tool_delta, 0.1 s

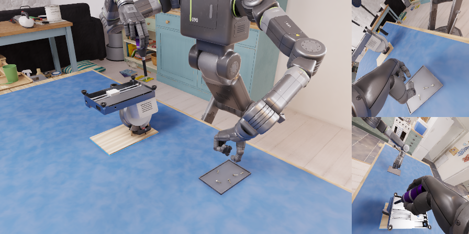R -124 270 1027, 11 99 -4, 42 -8 -90, 28, tips 16 27 125, 24 70 125, 6 70 125, -10 43 56, -22 42 51. L 171 562 734, -6 99 -8, 50 -4 -87, 4, tips 17 -33 106, 18 -61 108, 6 -43 74, -10 -40 66, -22 -39 59. Base. Camera 621, 0 49 87, 100 0 0

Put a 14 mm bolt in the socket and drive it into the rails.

R491484507506495500485t504533487i497485496m500484494r500500500l500500500 L504519514507510505499t500500500i500501500m500500500r500500500l500500500 B500500500
